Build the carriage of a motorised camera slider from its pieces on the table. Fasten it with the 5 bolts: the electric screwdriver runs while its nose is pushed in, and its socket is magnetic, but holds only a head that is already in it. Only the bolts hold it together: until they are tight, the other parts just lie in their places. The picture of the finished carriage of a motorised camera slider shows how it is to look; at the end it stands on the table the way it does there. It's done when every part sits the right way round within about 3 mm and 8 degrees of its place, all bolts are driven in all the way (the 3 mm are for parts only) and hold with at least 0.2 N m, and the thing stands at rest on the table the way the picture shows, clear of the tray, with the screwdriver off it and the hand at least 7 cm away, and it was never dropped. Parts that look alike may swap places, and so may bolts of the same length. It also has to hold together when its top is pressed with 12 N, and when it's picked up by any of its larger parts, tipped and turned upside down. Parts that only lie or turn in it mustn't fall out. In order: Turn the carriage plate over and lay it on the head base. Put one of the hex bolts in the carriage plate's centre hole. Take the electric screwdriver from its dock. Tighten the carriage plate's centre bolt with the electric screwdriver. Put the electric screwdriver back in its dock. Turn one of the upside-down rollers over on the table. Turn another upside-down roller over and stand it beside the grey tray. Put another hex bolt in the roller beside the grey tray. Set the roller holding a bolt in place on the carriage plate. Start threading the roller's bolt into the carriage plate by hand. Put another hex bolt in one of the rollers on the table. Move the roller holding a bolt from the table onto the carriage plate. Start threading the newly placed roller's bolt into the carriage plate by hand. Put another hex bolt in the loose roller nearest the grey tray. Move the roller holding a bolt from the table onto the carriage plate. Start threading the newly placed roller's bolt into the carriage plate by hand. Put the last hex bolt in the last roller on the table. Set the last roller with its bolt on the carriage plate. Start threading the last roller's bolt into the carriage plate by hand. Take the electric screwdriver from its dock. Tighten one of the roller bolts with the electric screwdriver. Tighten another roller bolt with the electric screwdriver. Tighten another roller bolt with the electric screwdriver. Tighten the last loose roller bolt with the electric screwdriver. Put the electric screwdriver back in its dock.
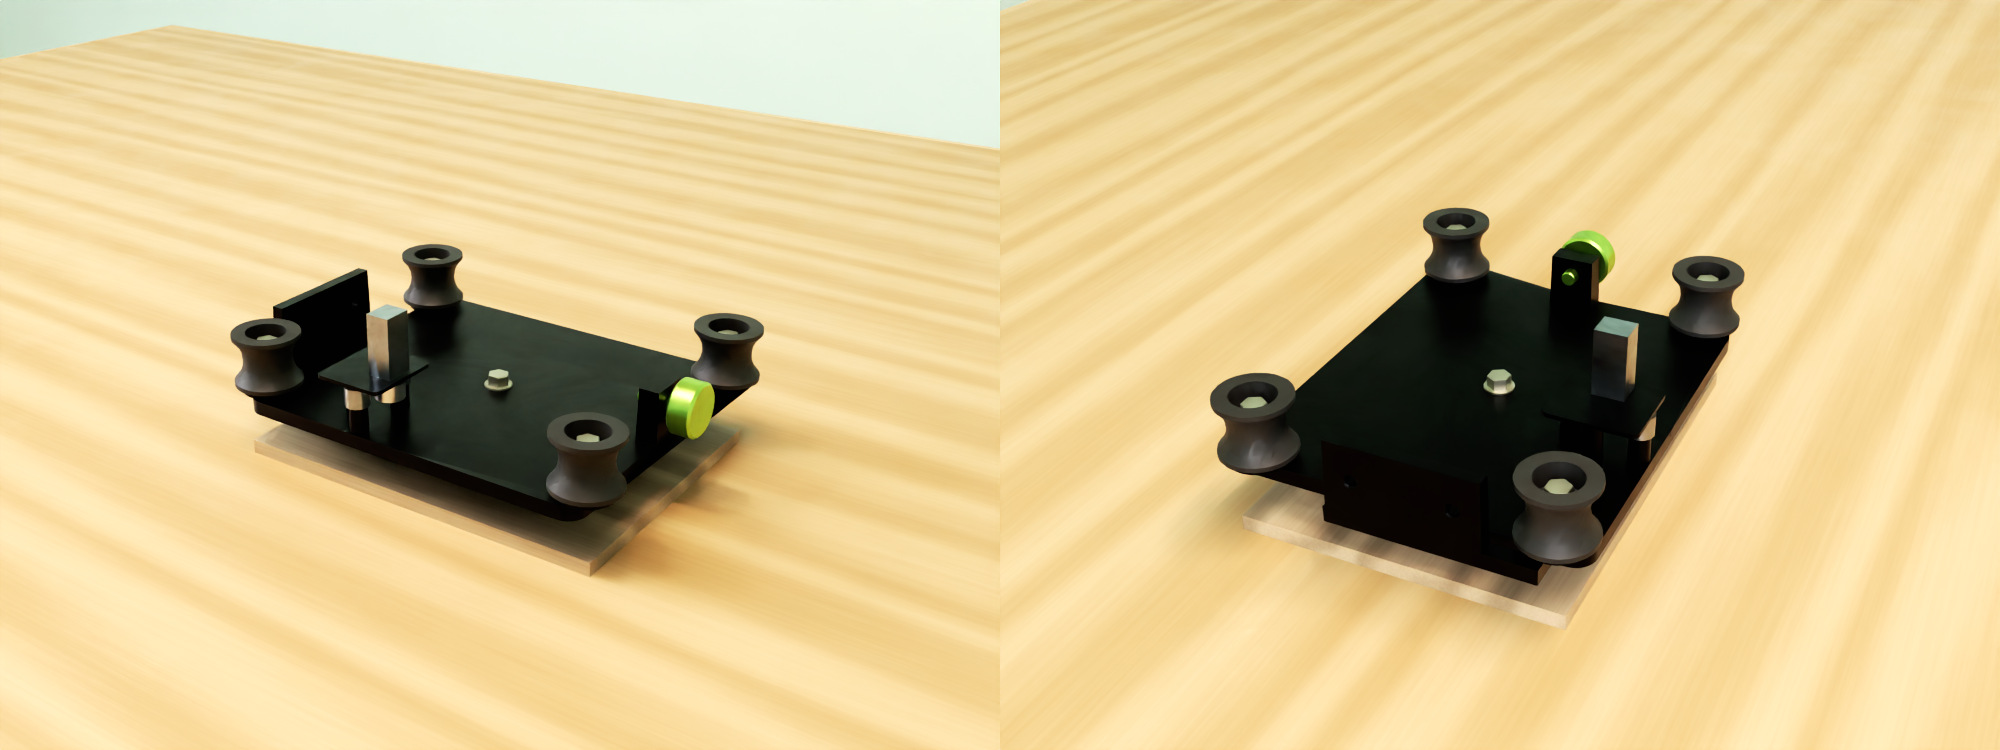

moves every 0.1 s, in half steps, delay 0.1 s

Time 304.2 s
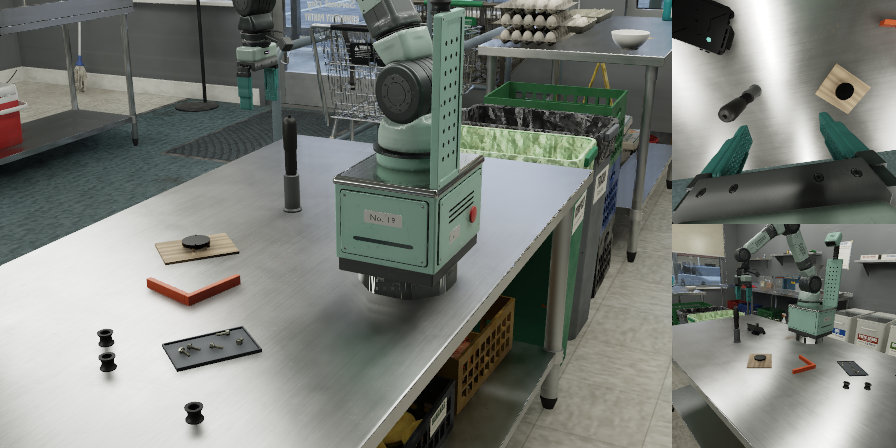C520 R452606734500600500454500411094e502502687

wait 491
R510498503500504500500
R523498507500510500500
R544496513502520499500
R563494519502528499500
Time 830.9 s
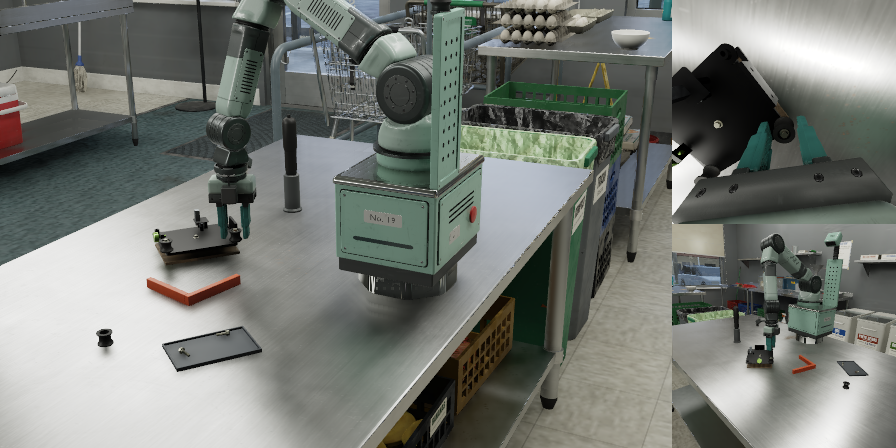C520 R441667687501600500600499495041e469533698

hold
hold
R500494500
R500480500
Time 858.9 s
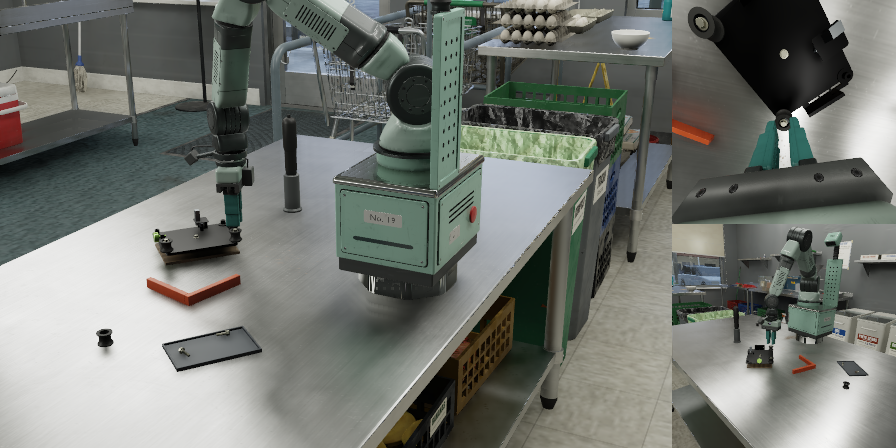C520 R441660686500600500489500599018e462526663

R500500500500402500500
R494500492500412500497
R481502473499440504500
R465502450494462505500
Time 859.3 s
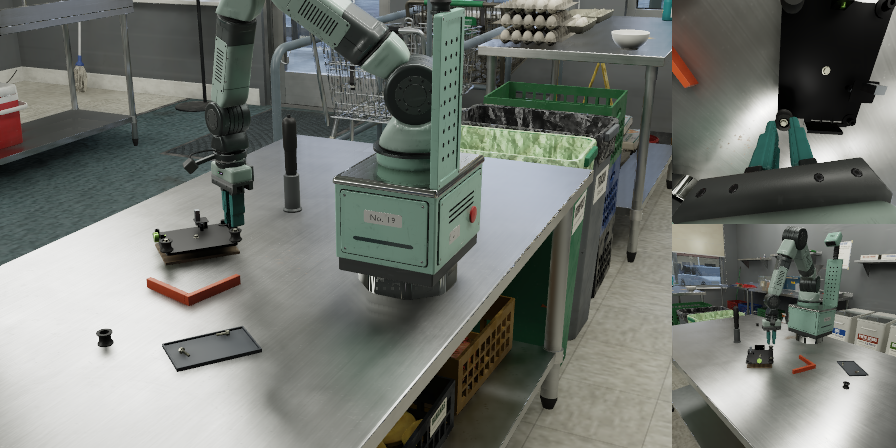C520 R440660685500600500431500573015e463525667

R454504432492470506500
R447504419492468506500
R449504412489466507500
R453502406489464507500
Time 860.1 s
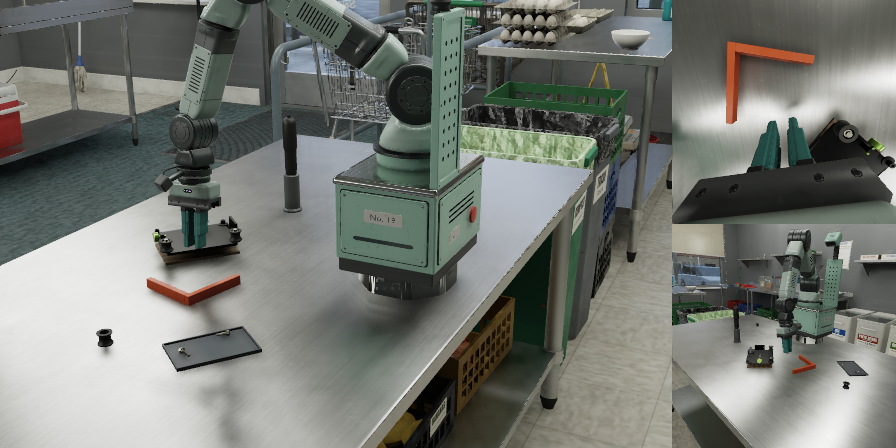C520 R423661652496599485405500531015e460529658

R485504410487464502500
R489504411487464500500
R494504408487464500500
R496504409487464500500
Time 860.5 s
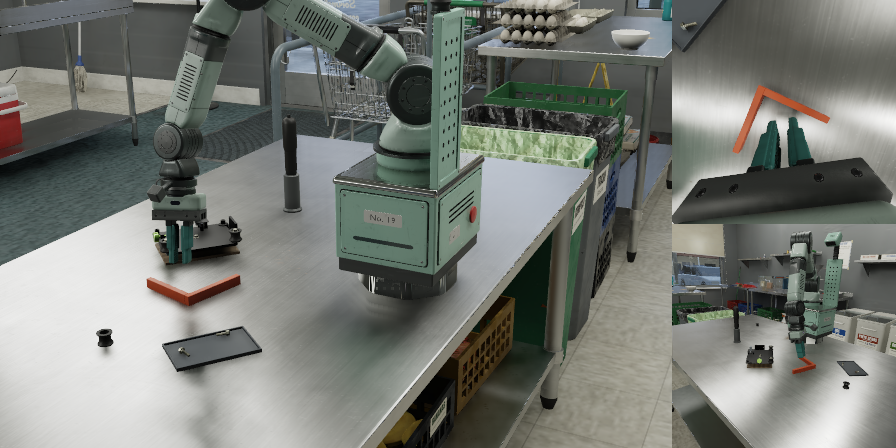C520 R420662634499597476400501505015e457533655

R495504407487462500500
R495504407488462498500
R499504408488462498500
R504504409489464497500
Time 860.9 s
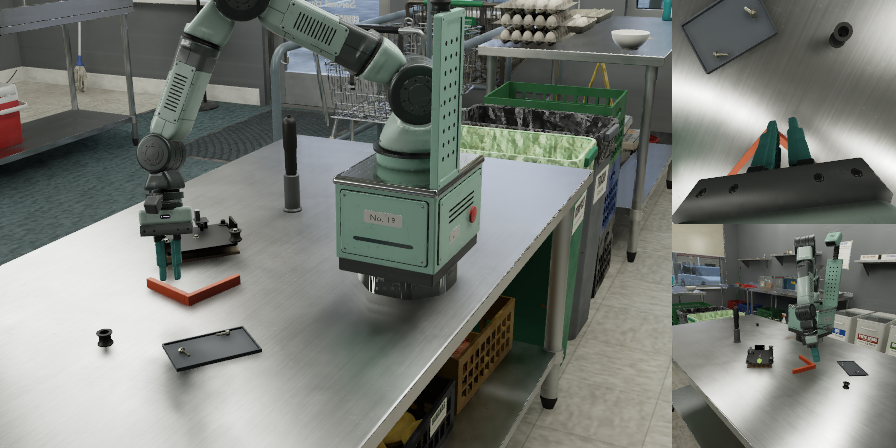C520 R419663615507595469402500479015e454539649

R511504409489464497500
R521504410489464495500e487532473
R530502409489462495500
R539500405489464495500
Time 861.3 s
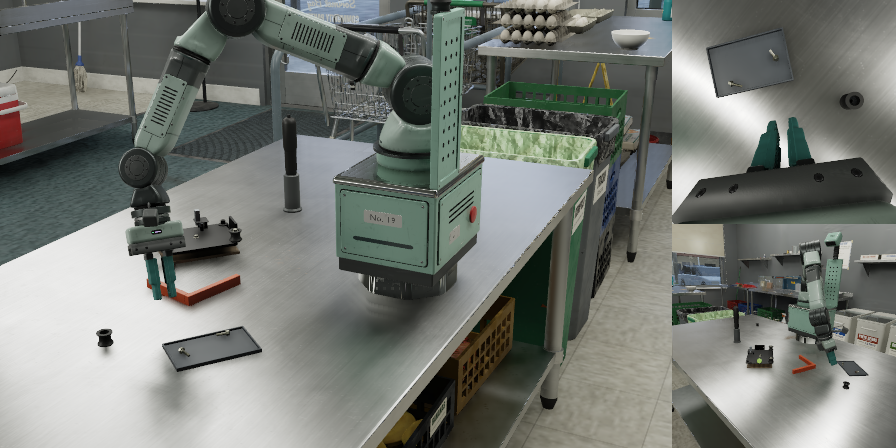C520 R421664596519592465411501454015e452545642

R548502404488462492500
R547506412490466493500
R541512425492470493500
R534518437493476494500
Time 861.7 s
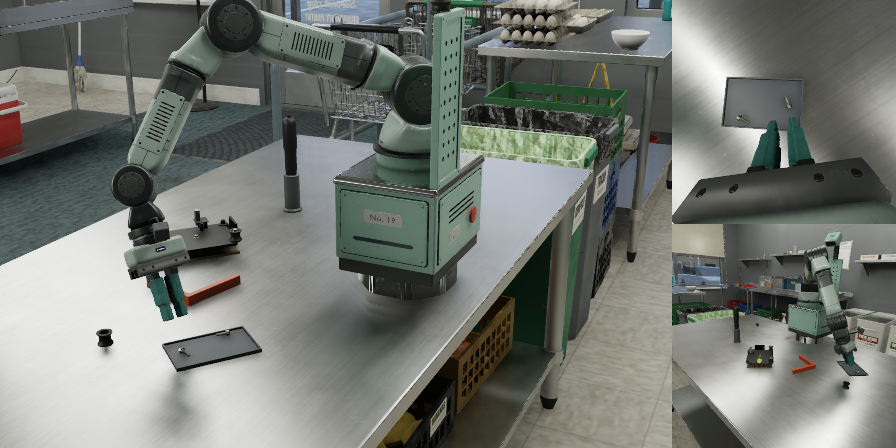C520 R430664577532588465426500433015e451552633

R514528469497488497500
R504528487
R500518500
hold
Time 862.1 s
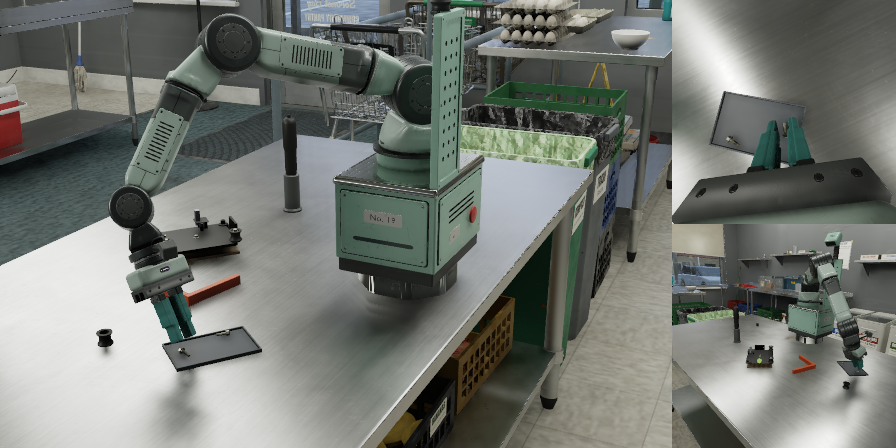C520 R433669571537587466432500427015e450558629

R500500500500500500500
hold
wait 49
R500504500500498500500
R499512502500494500500
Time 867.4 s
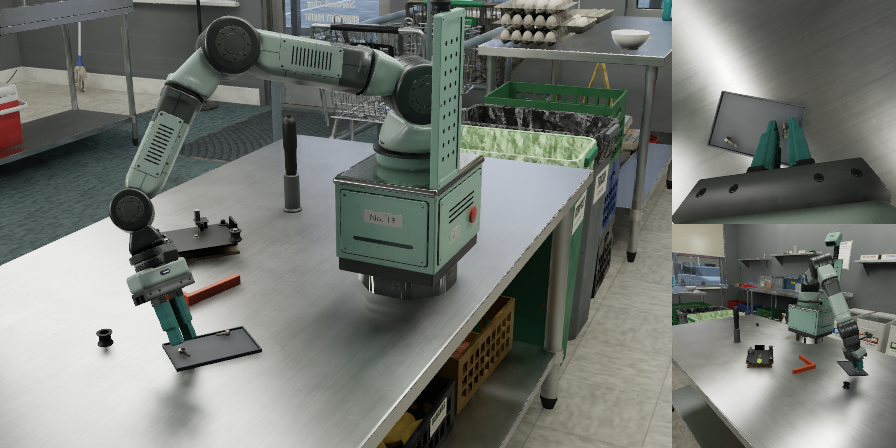C520 R433669571537587466432500427015e450558629

R499518502500490500500
R501518502500492500500
R501516502
R499512502
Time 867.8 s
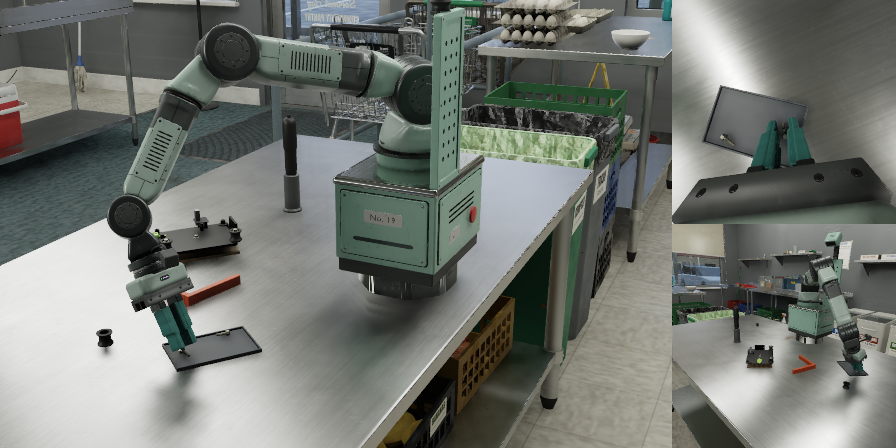C520 R433673571538587468436500423015e450561629

R500508500
R500504500
hold
R500500500500500500495
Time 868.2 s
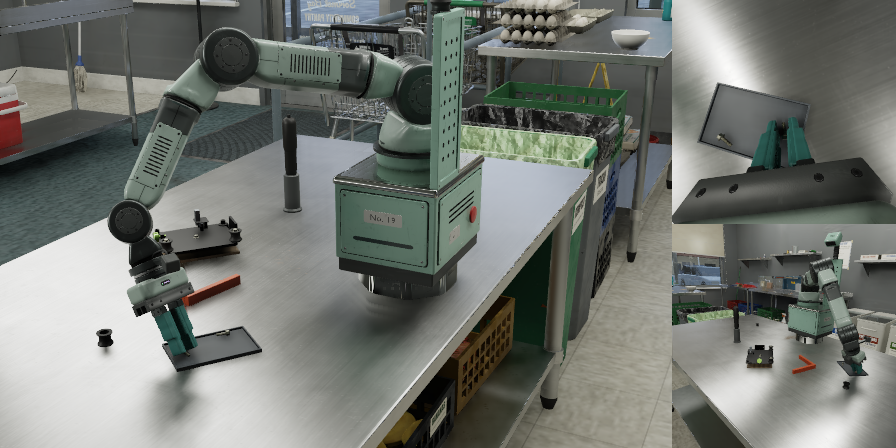C520 R433674572538587468436500423015e450562628

hold
R500500500
R500500500500500500497
hold
R500500500500500500497
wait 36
R501496498
R505488497
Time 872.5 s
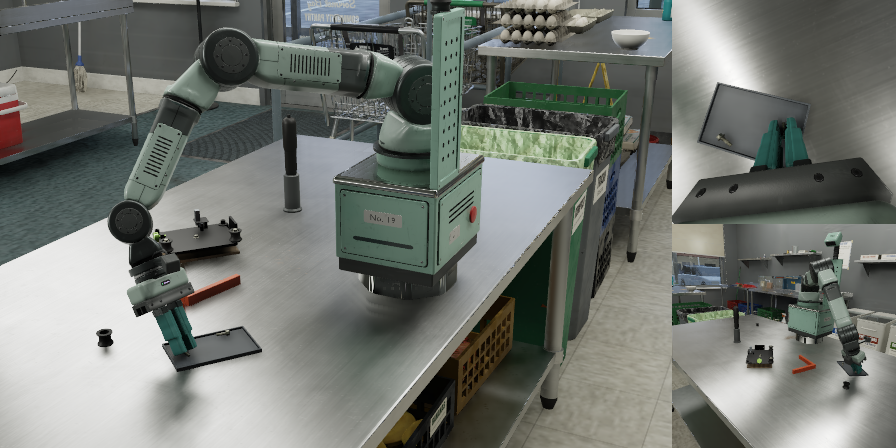C520 R433674572538587468436500423011e450562628

R510488495
R515498492
R514508494
R509512497
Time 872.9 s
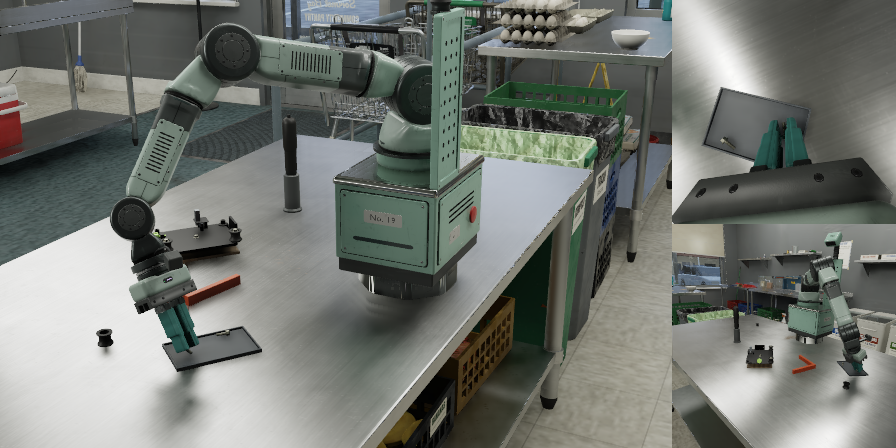C520 R436673570538587468436500423011e450561628

hold
R500504500
hold
hold
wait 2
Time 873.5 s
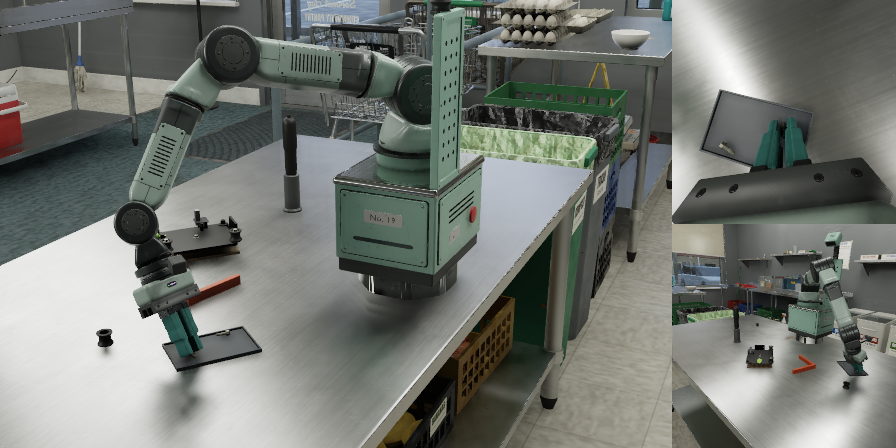C520 R436674570539587468436500423011e450561628

hold
hold
R500502500500500500504
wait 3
R500498500
R498492501495500494500
R494486505489500486500
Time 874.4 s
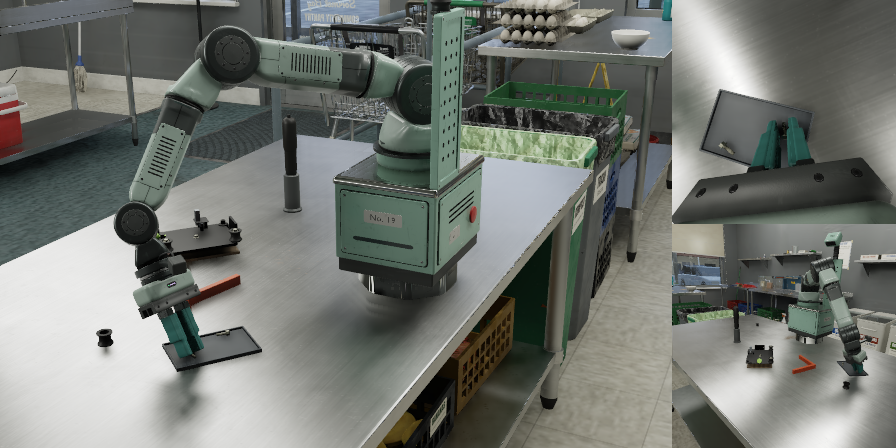C520 R436674570539586468436500423015e450562628

R492484506482500478500
R493484504476500474500
R494490505475500472500
R498494501477500472500
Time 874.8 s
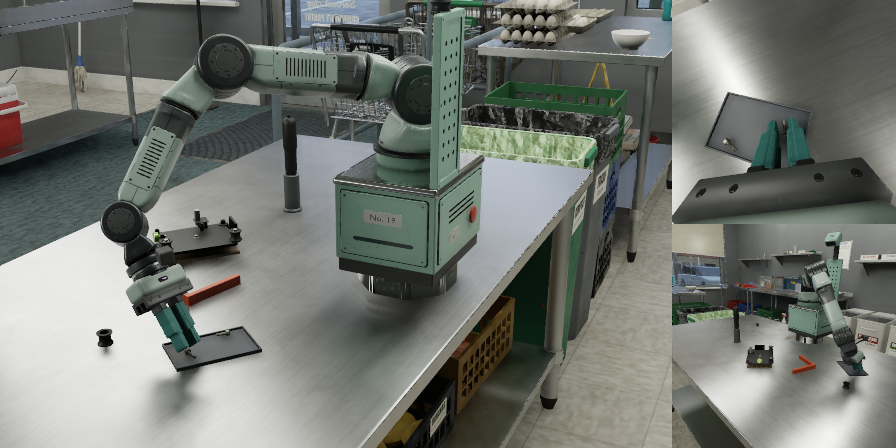C520 R435671571551575457436500423015e446571637

R499498502482500476500
R499500502486500483500
R500500500
hold
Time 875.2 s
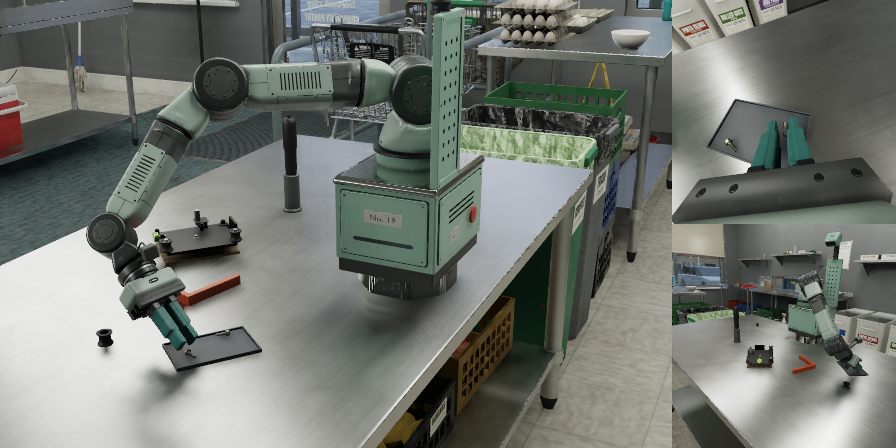C520 R435671572561561449436500423015e445580640

hold
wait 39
R500502500
R500506500
R500510500
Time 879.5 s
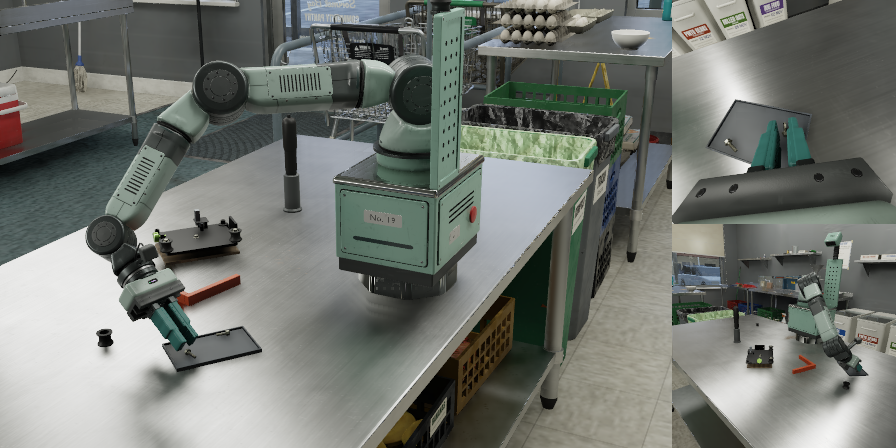C520 R435671572561561449436500423015e445580640

R502510501
R502510501
R500508500
R500508500
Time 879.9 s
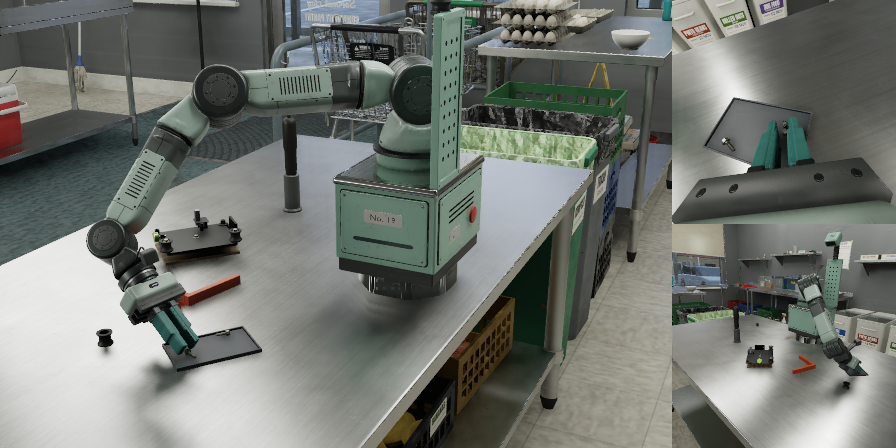C520 R435673572561561449436500423015e445582640

hold
R500502500
R500502500500500500495
hold
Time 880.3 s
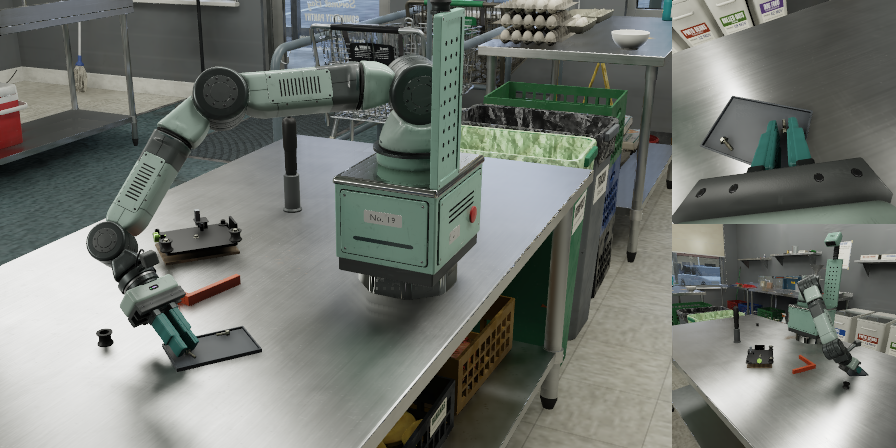C520 R435673572561560449436500423014e445582640

R500502500500500500496
R500502500500500500497
hold
hold
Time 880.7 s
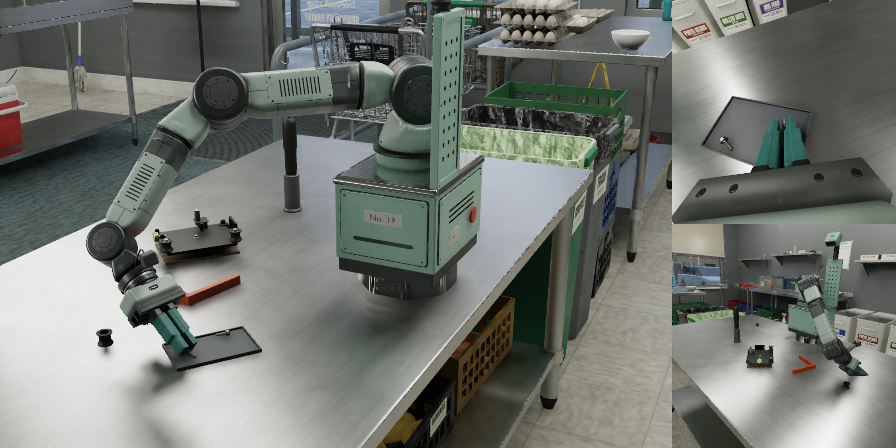C520 R435673571561560449436500423008e445582640

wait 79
R500500500
R500486500
R496470501503498503500
R482462505511496514500
R470468508516492522500
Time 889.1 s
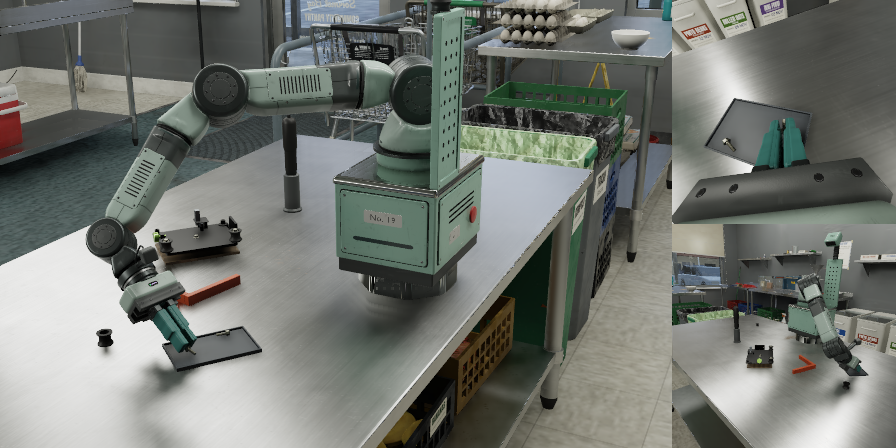C520 R434670572561562450436500423008e445576639

R464478508521490527500
R464488508522488530500
R462492509522490532500
R461492511522490532500
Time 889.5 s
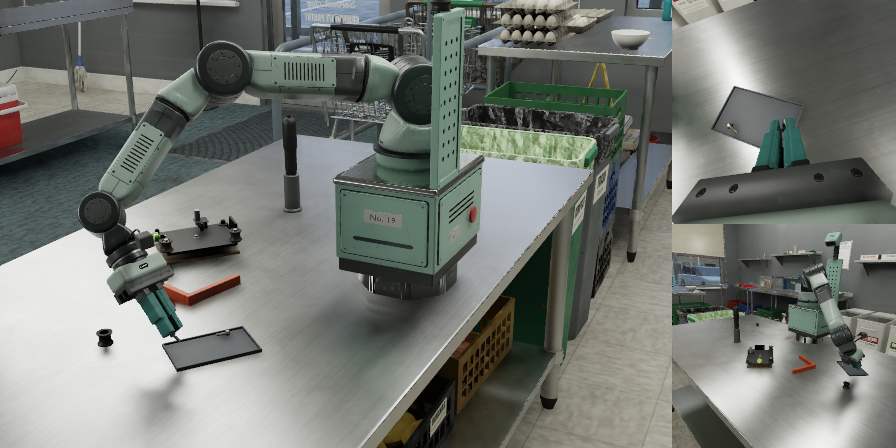C520 R427666573550579464442500418008e448566632

R461492511521490534500
R464492510521488534500
R466492511519488533500
R467494511519490533500
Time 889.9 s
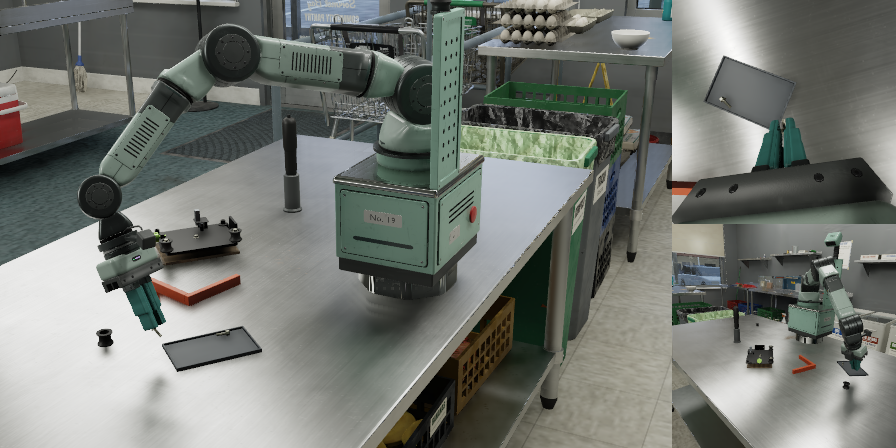C520 R419664576532593481449500414008e452558624

R465494512519490535500
R467494513517490534500
R466492515517490534500
R464494514516490536500
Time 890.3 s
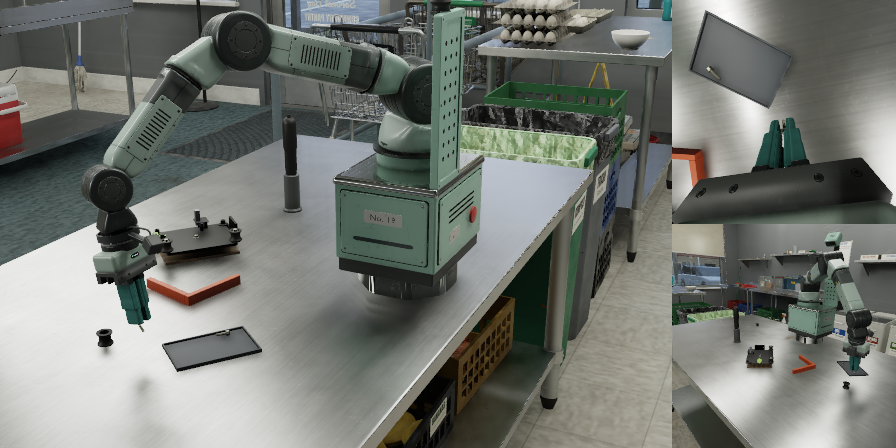C520 R412663579510599494455499411008e458551617

R463494512516490536500
R465494512514490536500
R465494512514490536500
R465498512514490536500
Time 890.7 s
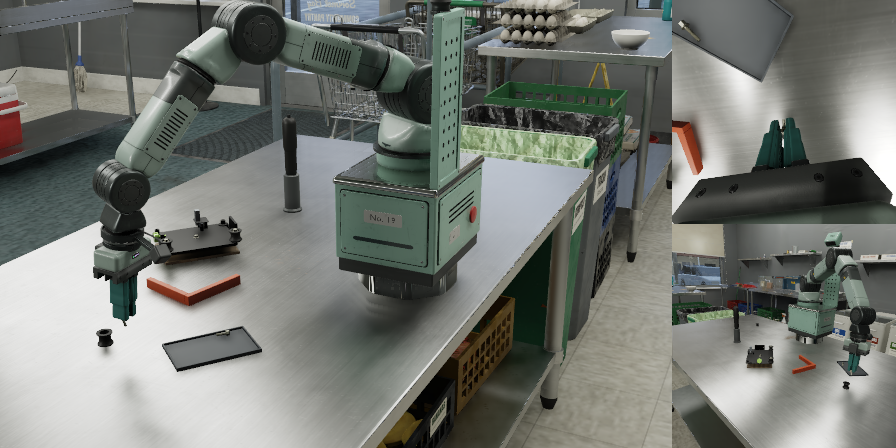C520 R405661581485599505462498408008e465547608

R467500513514490536500
R469502512512490535500
R479512508507494525500
R489524503504496514500
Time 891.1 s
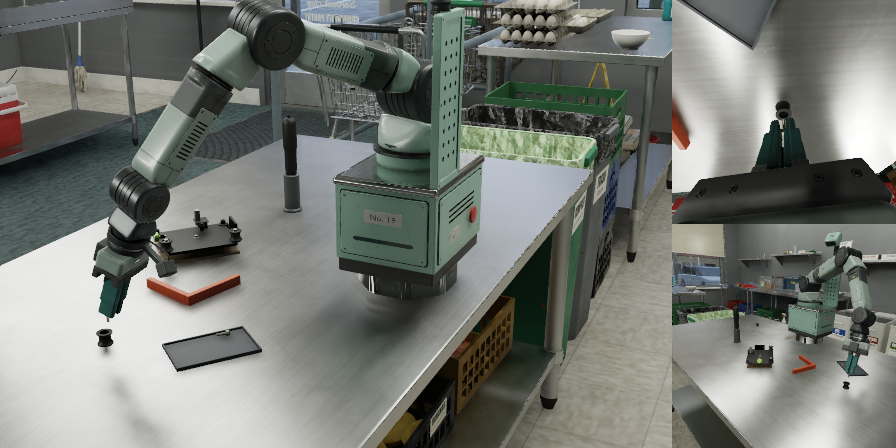C520 R398662584461591511469499405008e473549597

R496520501
R500510500
hold
hold
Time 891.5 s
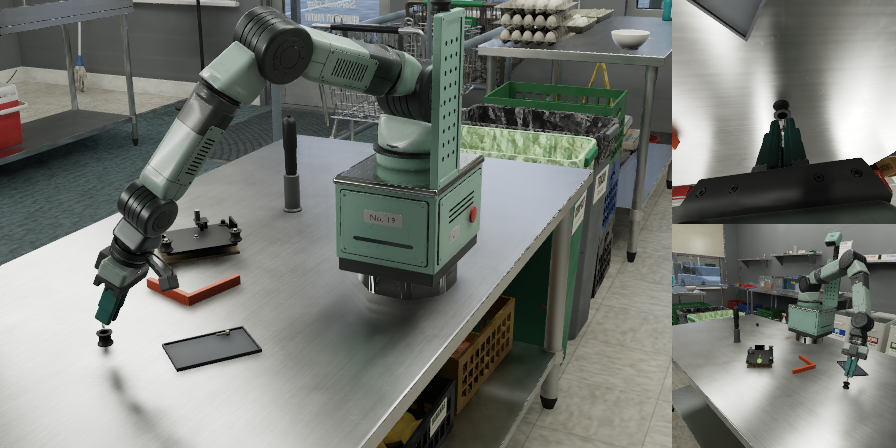C520 R397665584458590512470499405008e473551595

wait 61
R500504500
R500508500
R500512500
R500512500
R500514500
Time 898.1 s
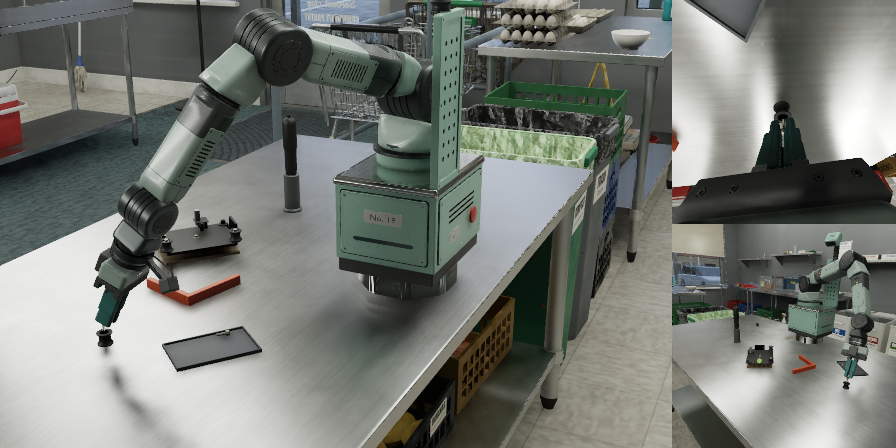C520 R397666584458590512470498405008e473553595

R500512500
R499510502
R498506501
hold
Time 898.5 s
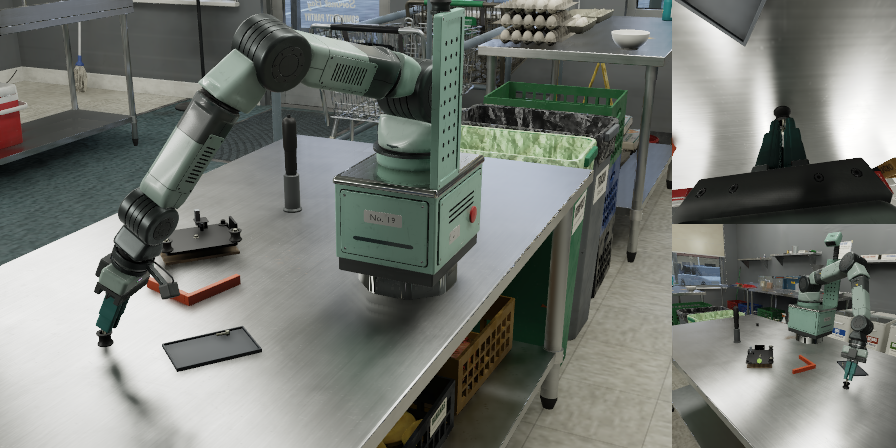C520 R397669584458590512470499405008e473554595

R500504500
hold
hold
hold
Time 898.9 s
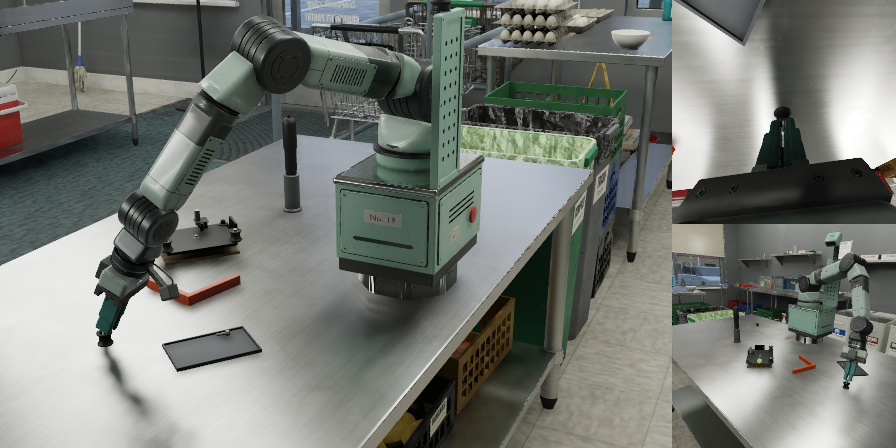C520 R397669584458590512470499405008e473555594

R502502499
R502504499
hold
hold
R499500502
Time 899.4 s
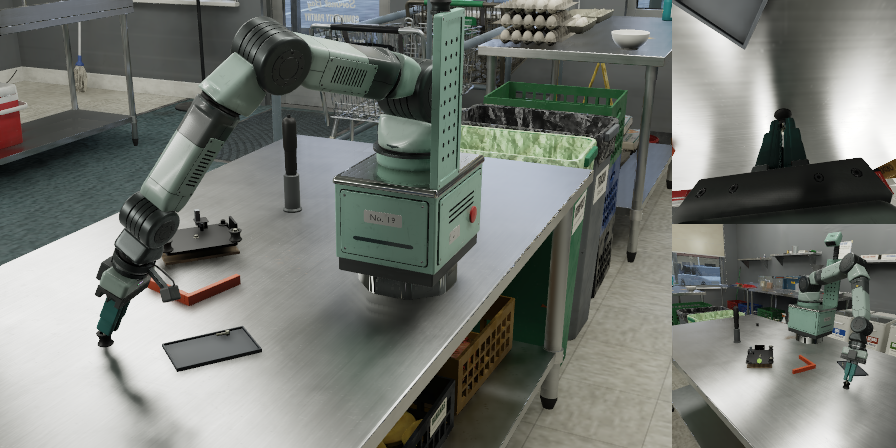C520 R397670584458590512470499405008e473555594

hold
R500502500
R498504499
hold
hold
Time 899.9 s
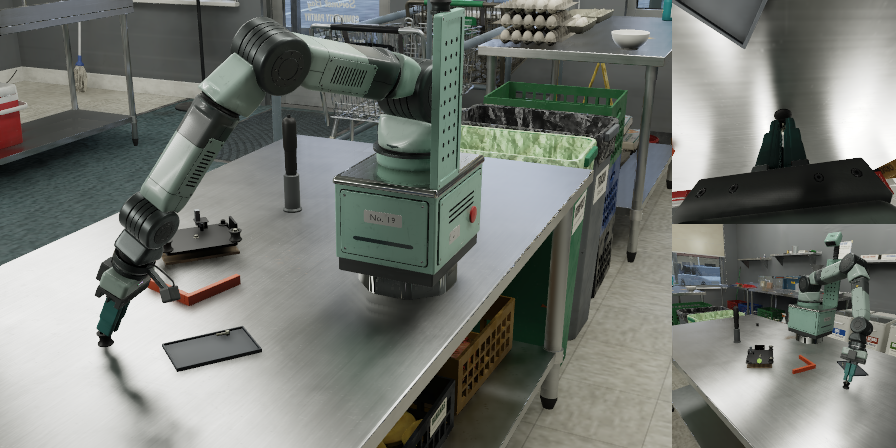C520 R397670584458590512470499405008e472556594

hold
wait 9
R500500500500500500507
hold
hold
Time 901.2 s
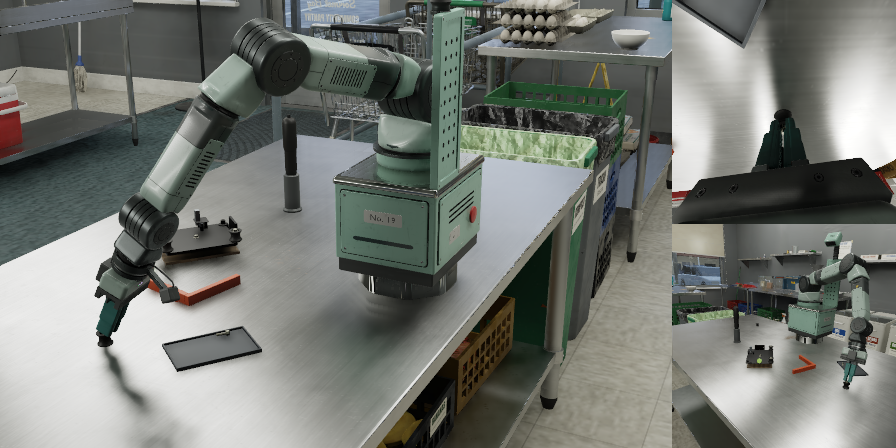C520 R397670584458590512470499405015e472556594

hold
R500500500500500500525
R500496500500500494500
R499492502498500487500
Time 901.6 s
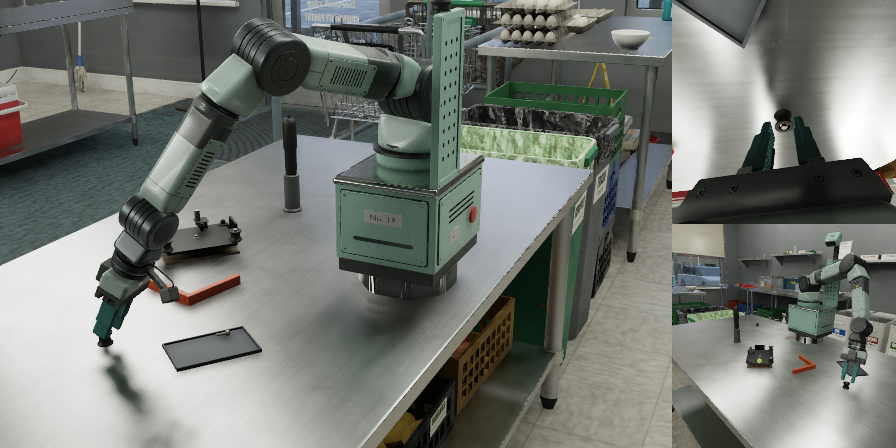C520 R397670584459590512470499405040e472555595

R498492501494500477500
R498498501492500472500
R494500500491500468500
R496502501491500468500
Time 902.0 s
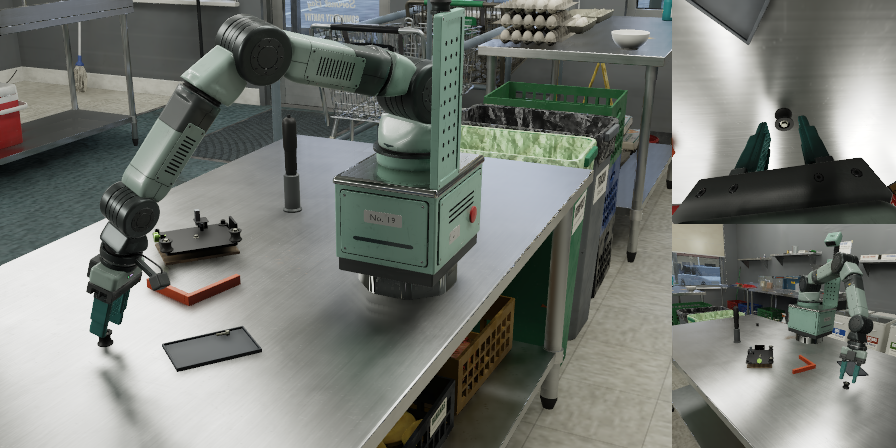C520 R397669584476597507470500405040e462555607

R496500501491500468500
R498502501490500470500
R498500501493500475500
R499502502495500482500
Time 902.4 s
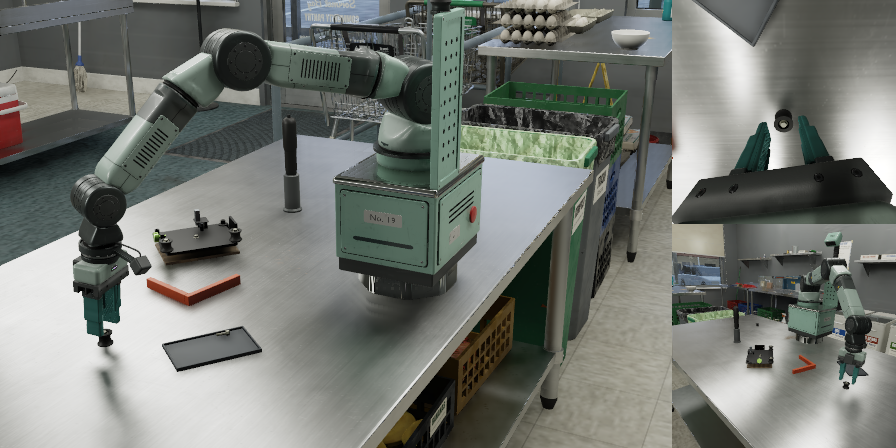C520 R396669585496600502470500405040e454562617

hold
R500500500
hold
R500500500
hold
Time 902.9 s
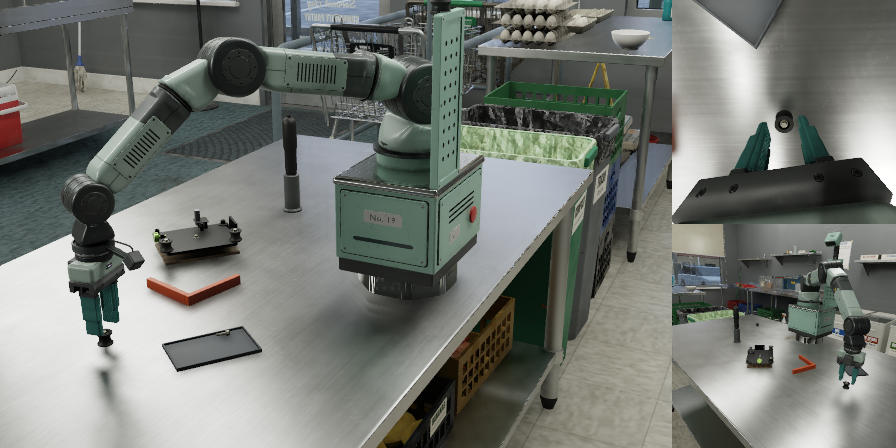C520 R396669584500600500470500405040e453563619

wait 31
R500502500
R500514500
R500526500
R500530500
R498522499
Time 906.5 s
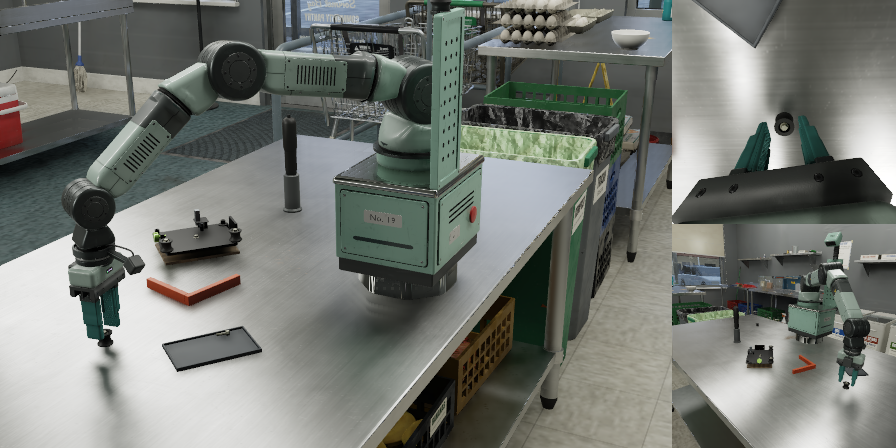C520 R396673585500600501470501405040e453567618

R498514499
hold
hold
R500500500500500500495
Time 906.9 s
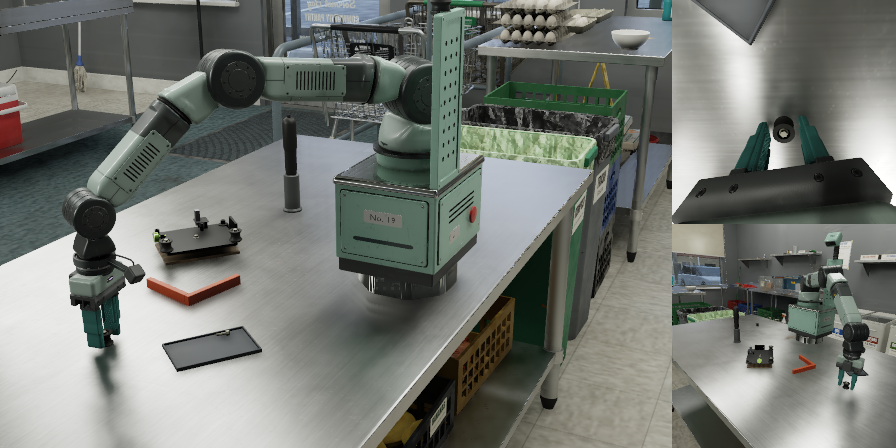C520 R396675584500600501470500405040e453568618

hold
hold
R500500500500500500495
hold
R500500500500500500495
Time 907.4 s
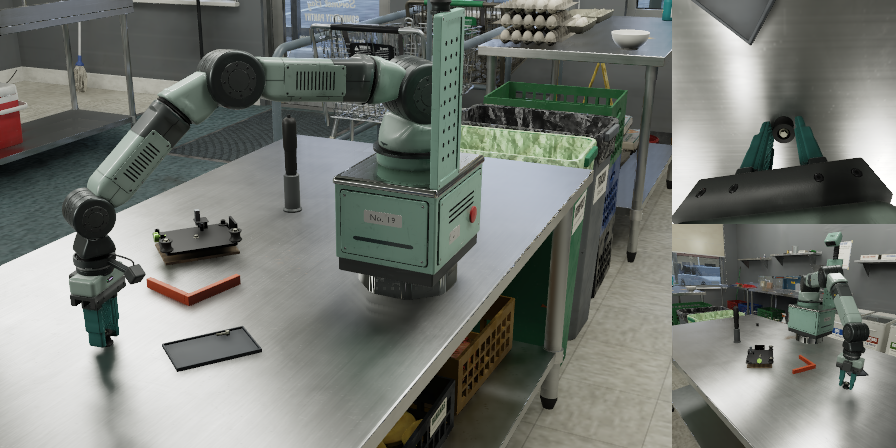C520 R396675584500600501470501405031e452569618

hold
R500500500500500500495
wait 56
R500498500
R498486499
R498468501500498500500
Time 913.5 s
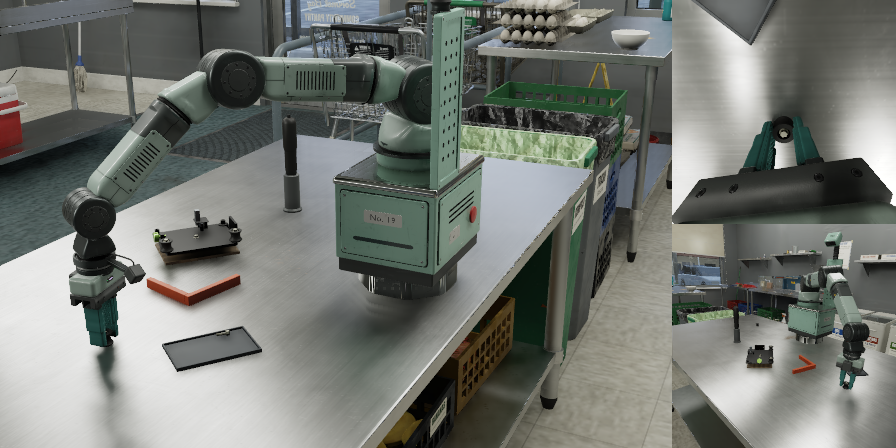C520 R396675584500600501470501405027e453568618

R488456517500492500500
R476454539500482500500
R461462561500472500500
R453478572501466498500
